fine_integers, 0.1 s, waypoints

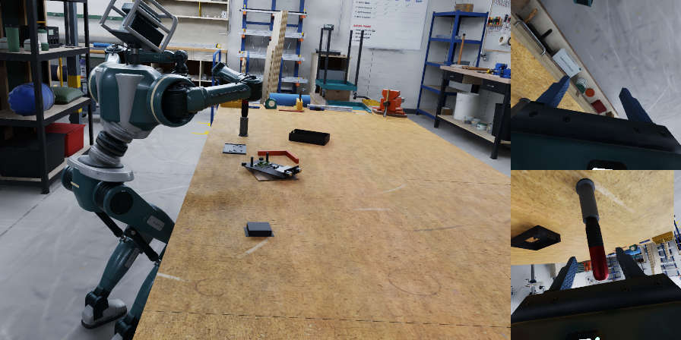R 609 26 189, 77 13 -62, -17 98 0, 70. L 440 269 143, 0 0 -100, 0 100 0, 92. Base. Camera -903 -1511 511, 70 65 -30, 70 -71 6
60877,2565,18936,-1966,22319,892,7024,44048,26885,14338,-37,31379,4,9206,0,0,0

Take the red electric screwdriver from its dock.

62512,2916,16742,-1929,22295,989,6342,44143,26818,14293,-256,31375,-10,9206,5,-6,0
